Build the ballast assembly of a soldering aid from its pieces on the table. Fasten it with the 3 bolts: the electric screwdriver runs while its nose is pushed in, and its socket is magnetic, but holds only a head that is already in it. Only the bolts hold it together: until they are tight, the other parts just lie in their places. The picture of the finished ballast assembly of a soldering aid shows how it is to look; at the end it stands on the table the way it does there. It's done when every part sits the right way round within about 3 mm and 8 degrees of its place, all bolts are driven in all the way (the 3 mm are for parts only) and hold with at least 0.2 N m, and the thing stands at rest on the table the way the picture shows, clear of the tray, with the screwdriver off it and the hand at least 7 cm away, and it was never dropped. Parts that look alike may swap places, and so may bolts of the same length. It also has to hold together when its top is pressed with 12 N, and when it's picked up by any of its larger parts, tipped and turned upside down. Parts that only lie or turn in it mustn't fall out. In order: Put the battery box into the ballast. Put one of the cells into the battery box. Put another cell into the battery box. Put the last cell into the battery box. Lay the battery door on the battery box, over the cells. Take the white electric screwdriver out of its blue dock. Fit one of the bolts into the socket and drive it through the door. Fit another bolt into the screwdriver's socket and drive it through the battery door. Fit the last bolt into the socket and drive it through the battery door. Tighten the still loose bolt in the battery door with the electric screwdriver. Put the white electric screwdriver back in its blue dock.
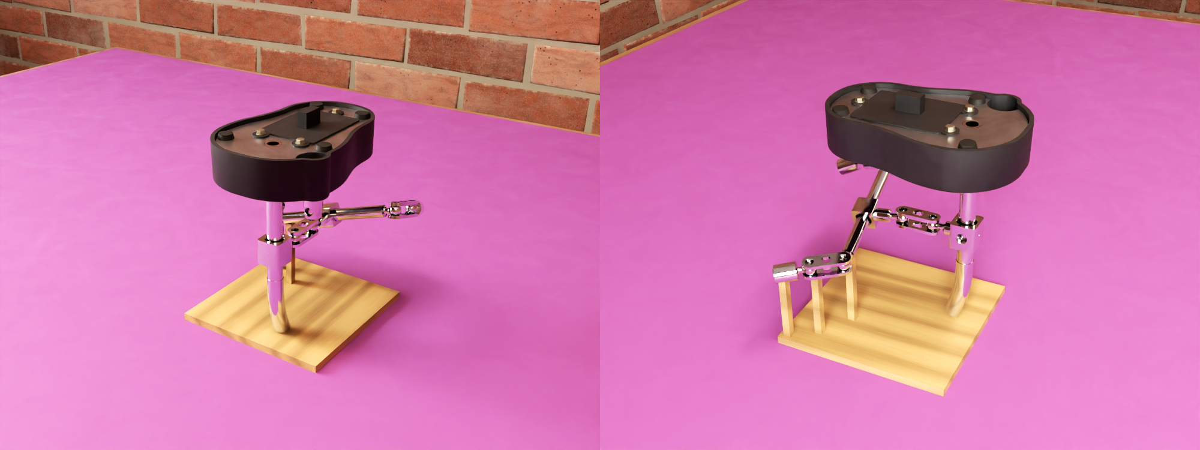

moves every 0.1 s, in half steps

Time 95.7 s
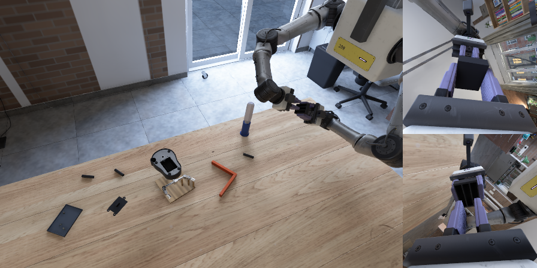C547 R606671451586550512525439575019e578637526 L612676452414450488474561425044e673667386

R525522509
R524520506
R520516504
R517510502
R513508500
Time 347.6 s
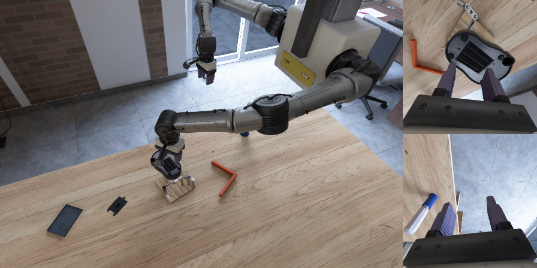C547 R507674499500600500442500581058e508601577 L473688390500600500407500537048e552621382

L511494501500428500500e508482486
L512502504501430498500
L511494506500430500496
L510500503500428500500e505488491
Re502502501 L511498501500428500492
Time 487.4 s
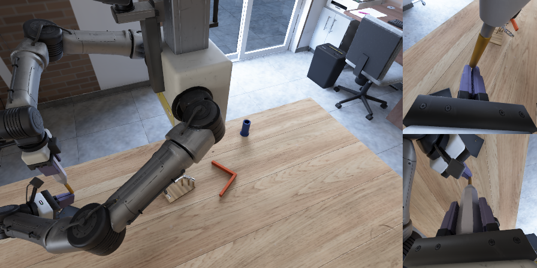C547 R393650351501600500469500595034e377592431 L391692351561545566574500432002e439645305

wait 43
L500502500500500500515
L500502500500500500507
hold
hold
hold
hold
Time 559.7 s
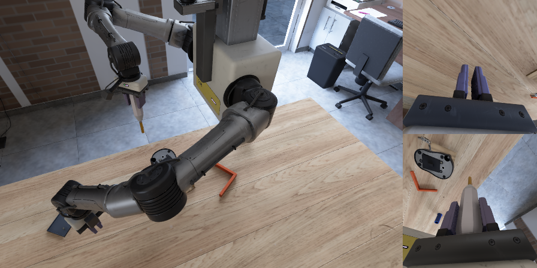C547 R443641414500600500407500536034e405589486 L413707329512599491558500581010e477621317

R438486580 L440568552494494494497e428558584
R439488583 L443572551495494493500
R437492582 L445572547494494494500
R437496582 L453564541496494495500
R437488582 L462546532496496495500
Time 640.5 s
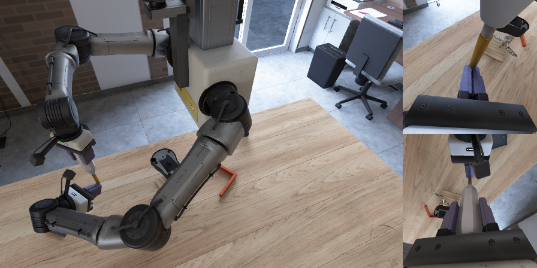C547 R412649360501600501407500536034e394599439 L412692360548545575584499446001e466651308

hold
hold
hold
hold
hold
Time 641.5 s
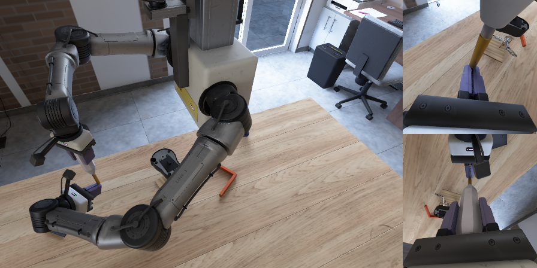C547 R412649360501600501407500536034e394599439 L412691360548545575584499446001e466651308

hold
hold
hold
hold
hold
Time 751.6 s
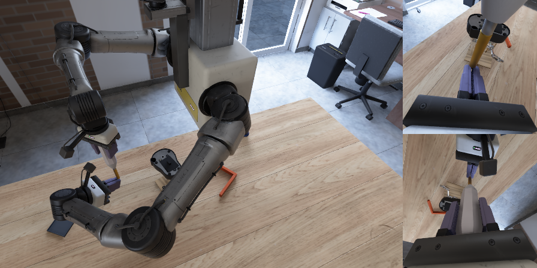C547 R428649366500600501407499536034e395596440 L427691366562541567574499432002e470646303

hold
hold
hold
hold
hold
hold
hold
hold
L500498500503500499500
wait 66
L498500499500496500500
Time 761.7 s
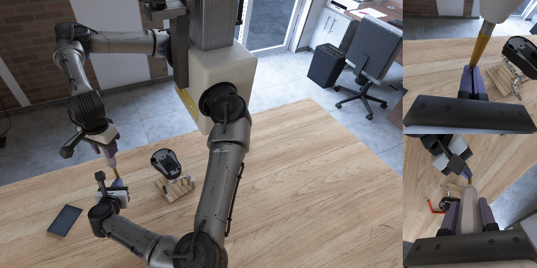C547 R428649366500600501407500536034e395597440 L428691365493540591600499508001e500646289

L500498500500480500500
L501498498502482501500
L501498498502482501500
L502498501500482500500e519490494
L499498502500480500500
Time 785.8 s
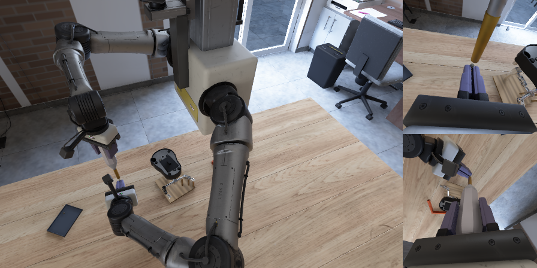C547 R428649366500600501407500536034e395597440 L428695366470540586594500533002e509646288

L501482498
L500490500
L500496500
hold
hold
hold
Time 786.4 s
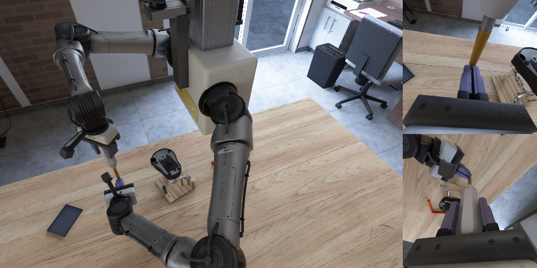C547 R428649366500600501407500536034e395597440 L428692365470540586594500533002e510645287

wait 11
L500498500
hold
L499496502
L499496502
hold
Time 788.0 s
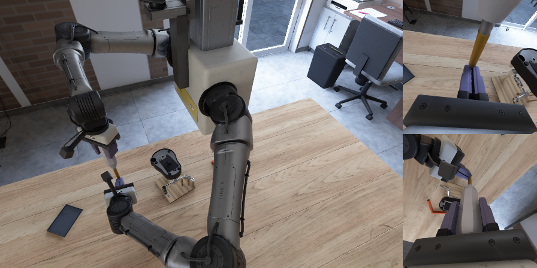C547 R428649366500600501407500536034e395597440 L428691366470540586594500533002e510645287

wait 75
L498498499
L498498499500506500500
L498498499500512500500
L497500501500518500500
L500500500500520500500e476498503
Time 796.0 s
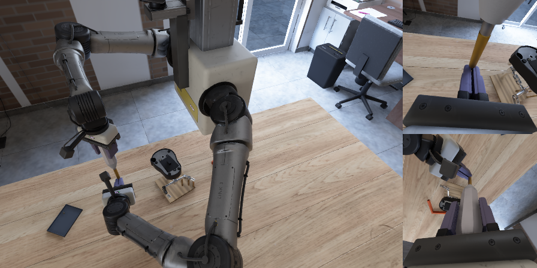C547 R428649366500600501407499536034e395596439 L428691365476540588596500526002e508645288

L500500500500518500500
L500498500500518500500
L498498499500518500500
L498498499500520500500
L498500499500520500500
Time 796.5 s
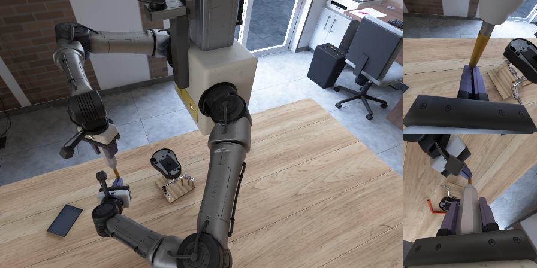C547 R428649366500600501407500536034e395597440 L428691365489540591599499512002e502645289

L500500500500518500500
L500500500500518500500
L500498500500518500500
L498498499500518500500
L498498499500518500500
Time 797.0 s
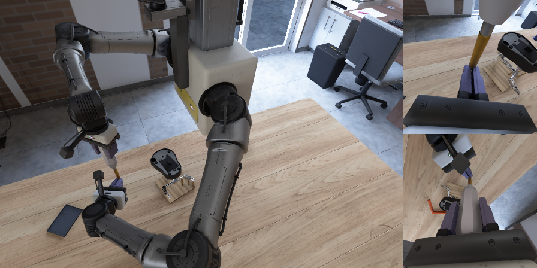C547 R428649366501600501407500536034e395597440 L428691366506540591600499494002e496646290

L498500499500520500500
L498500499500520500500
L498500499500518500500
L500500500500518500500
L500500500500520500500
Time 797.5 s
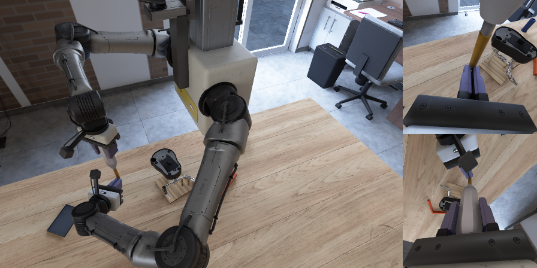C547 R428649366500600501407500536034e395597440 L428691365520540589598499479002e489647293

L500500500500520500500
L497498501500518500500e471494512
L498498499500518500500
L498498499500518500500
L498500499500518500500
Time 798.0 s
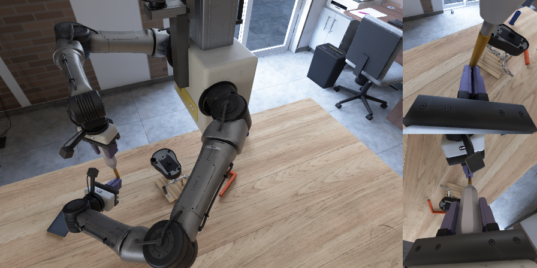C547 R428649366500600501407500536034e394596440 L428691365536540584592499461002e483646296

L499500502500520500500
L497500501500520500500
L497498501500518500500
L498498499500518500500
L500498500500518500500
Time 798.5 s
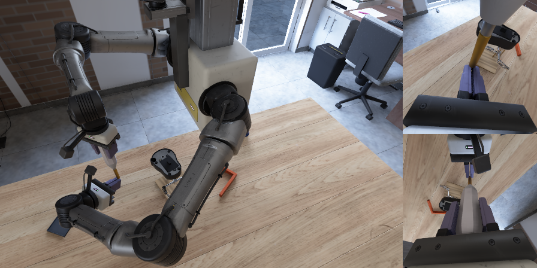C547 R428649366500600501407500536034e395596439 L427691366549541577584499446002e476646299

L498498499500518500500
L498498499502520501500
L498498499502520501500
L500498500500518500500
L500498500500518500500
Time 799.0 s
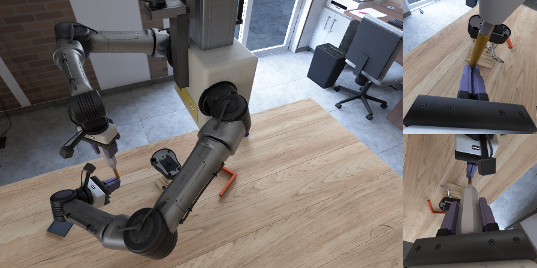C547 R428649366500600501407500536034e395596440 L427691365561541568574500433002e470646303

L501500498501510498500
L501500498501498498500
L501498498500492500500
hold
hold
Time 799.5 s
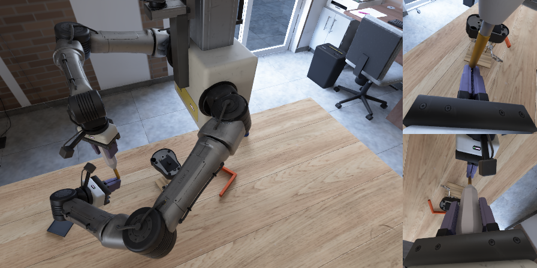C547 R429649366501600501407500536034e394596440 L428691365562541567573500432002e470647303

hold
L500498500
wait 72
L500500500
L500504500
hold
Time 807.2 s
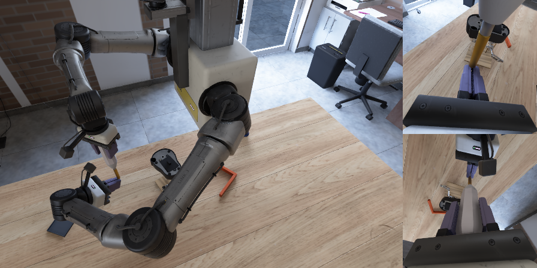C547 R428649366500600501407500536034e394596440 L428691366562540567573500432002e470647303

hold
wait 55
L498500499
L497498501
hold
hold
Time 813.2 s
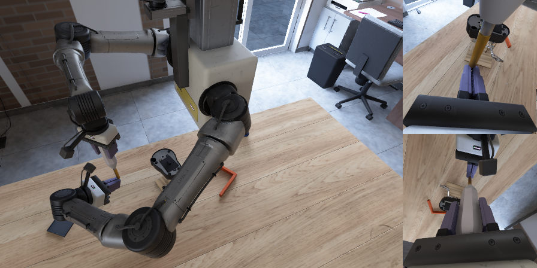C547 R428649366500600501407500536034e394596440 L427691366562540567573500432002e470647304

L500498500500494500500
L498498499501488498500e510494490
L498498499501482498500
L499498497500482500500
L499498497500480500500
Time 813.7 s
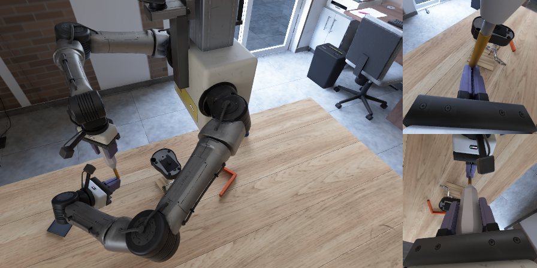C547 R428649366500600501407499536034e395596440 L427691366555540573580499440002e473646301

L498500499500480500500
L500500500500480500500
L500500500500482500500
L501500498500482500500
L503498499500482500500
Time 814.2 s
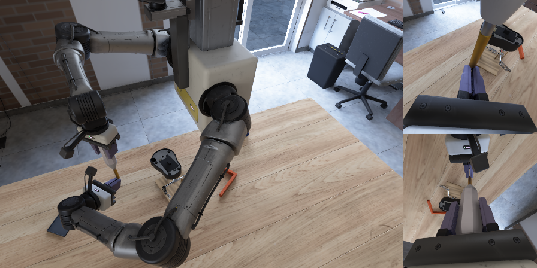C547 R428649366500600501407499536034e395596440 L427691366542540581589500454002e479647298

L503498499500480500500
L500500500500482500500
L498500499500482500500
L498500499500482500500
L500500500500480500500
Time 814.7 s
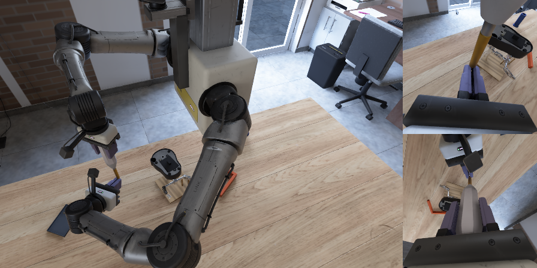C547 R428649366500600501407499536034e395597440 L427691366528541587595500469002e486647294

L500500500500480500500
L501498498500482500500
L501498498500482500500
L501498498502482501500
L500500500502480501500e525494491
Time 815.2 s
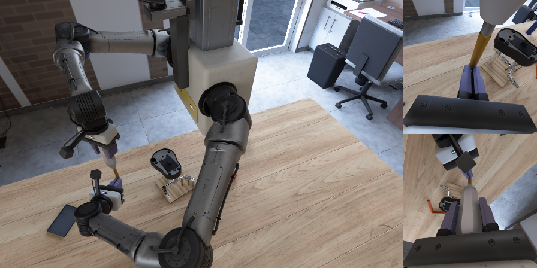C547 R428649366500600501407500536034e395597440 L427691365513540591599500486002e493647292

L500498500501480498500
L500498500501482498500
L502498501500482500500
L502500501500480500500
L501500498500480500500
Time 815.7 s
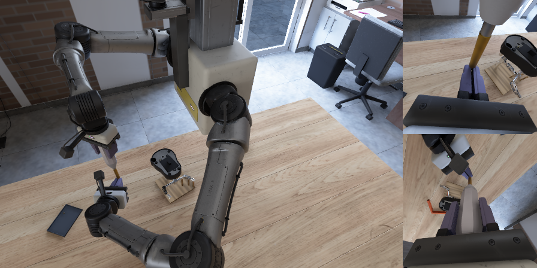C547 R428649366500600502407500536034e395596439 L428691366498540591600499503002e499646290

L499500497500482500500
L501498498500482500500
L501498498500482500500
L501500498500482500500
L500498500502482501500
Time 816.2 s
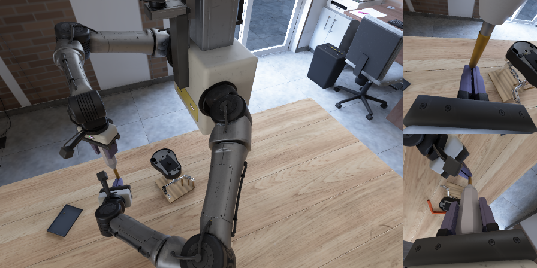C547 R428649366500600501407500536034e394596440 L428691365483541590598499519002e505645288

L500498500502480501500
L500498500500480500500
L500500500500482500500
L500500500500482500500
hold
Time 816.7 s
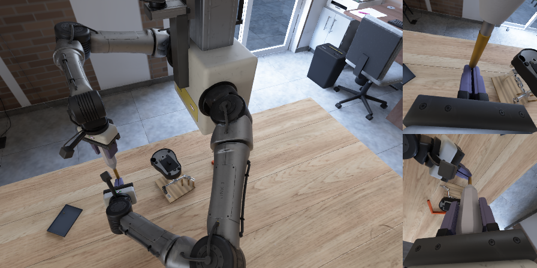C547 R428649366500600501407499536034e395596439 L428691365469540586594500534002e510644287

L500498500500502500500
L498498499500508500500
hold
hold
hold
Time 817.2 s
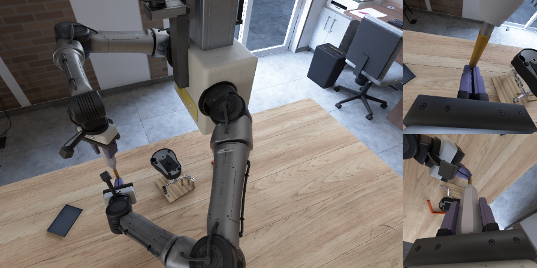C547 R428649366500600501407499536034e395596439 L428691365470540586594500534002e510644287

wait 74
L497502501
hold
hold
L500500500
hold
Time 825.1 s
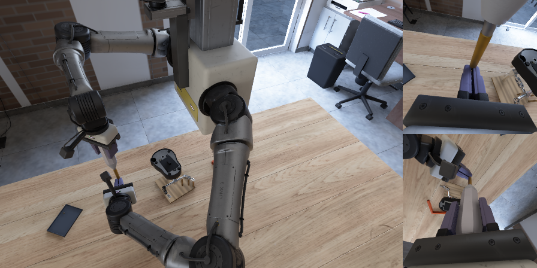C547 R428649366500600501407499536034e395596439 L427691366470540586594500533002e509645287

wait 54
L501498498
hold
L501496498
L500496500500504500500
L500496500500510500500
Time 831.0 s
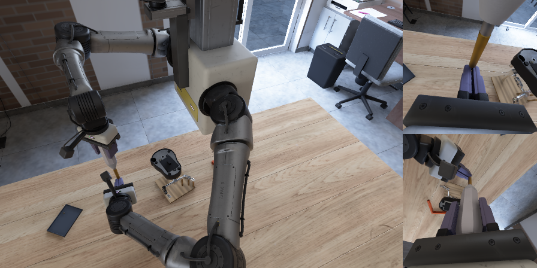C547 R428649366500600501407499536034e395596440 L428691365470540586594500533002e509644287

L498498499502516501500
L498498499502518501500
L500498500502520501500
L500498500500520500500e476496503
L498498499500520500500
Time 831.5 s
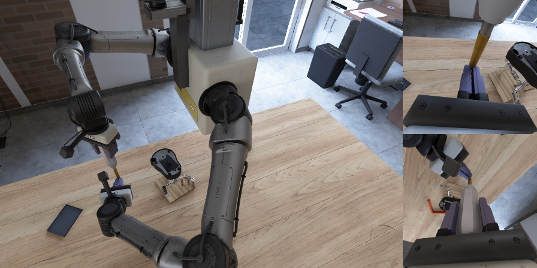C547 R429649366500600501407500536034e395596439 L428691365484540590598500517002e505645288

L498498499500518500500
L498498499500518500500
L500498500500518500500
L498498499502518501500
L498498499502518501500
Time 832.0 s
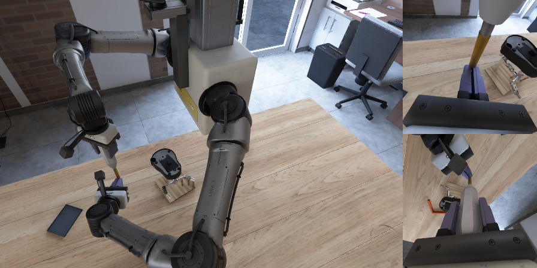C547 R428649366500600501407500536034e395596440 L428691365499540591600500501002e499646290

L500498500500518500500
L500498500500520500500
L498498499500520500500
L498498499500518500500
L499498502500518500500
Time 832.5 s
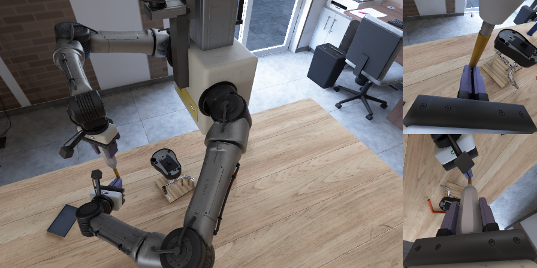C547 R428649366500600501407500536034e395596440 L428691365514541590599500485002e492646292

L500498500503520499500
L498500499503520499500
L498498499500518500500
L498498499500518500500
L500498500500518500500
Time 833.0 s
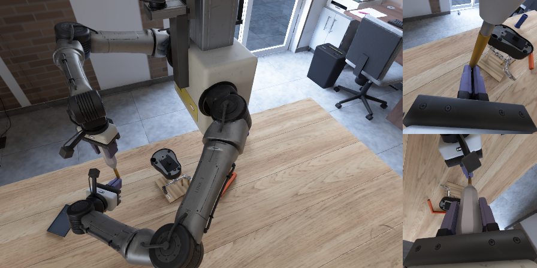C547 R428649366500600501407500536034e395596440 L428691365529540587595500468002e486647295

L498500499500520500500
L497500501500520500500e471494512
L498500499500518500500
L500498500500518500500
L501498498500518500500
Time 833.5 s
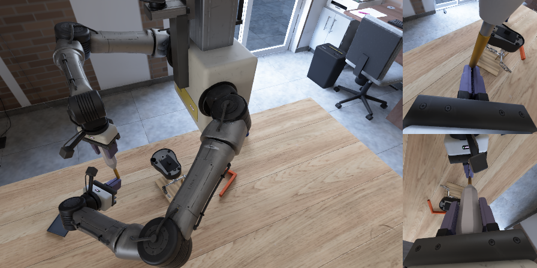C547 R428649366500600501407500536034e395596440 L428691365543540581588500453002e479646298

L498498499500520500500
L498498499500520500500
L497498501500520500500
L498500499501518498500
L500500500501518498500
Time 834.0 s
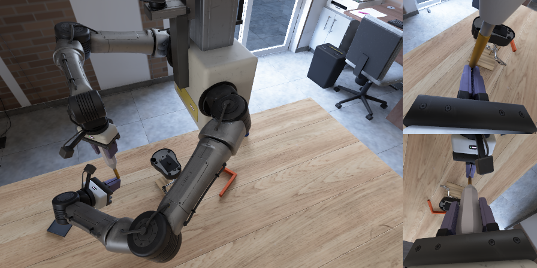C547 R428649366500600501407500536034e395596440 L427690365555541573580500440002e473647301

L500500500500518500500
L499500502500520500500
hold
L500498500500500500500
L501496498500492500500
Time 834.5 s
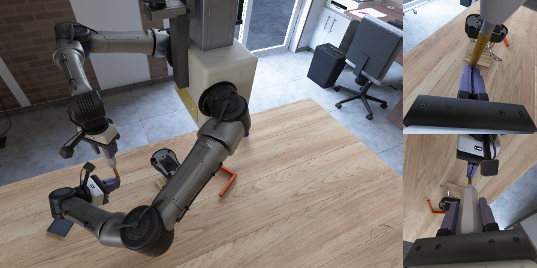C547 R428649366500600501407500536034e394596440 L427691366564540565572499430002e469647304

hold
hold
hold
hold
hold
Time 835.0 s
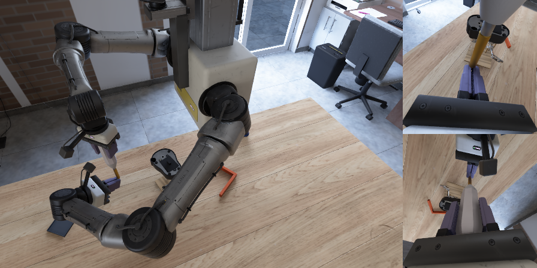C547 R428649366500600501407500536034e395596440 L428691366562540567574499432002e470647303

hold
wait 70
L500500500
L500504500
hold
hold
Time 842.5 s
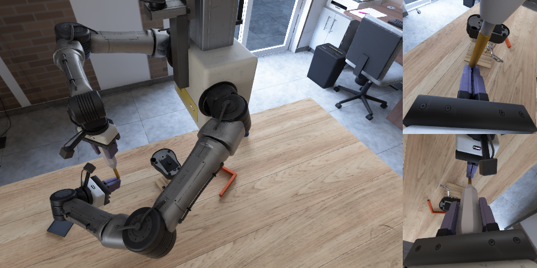C547 R428649366500600501407500536034e394597440 L428691366562540567574499432002e470647304

hold
hold
L500502500
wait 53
L498502499
L498504499
L498506499
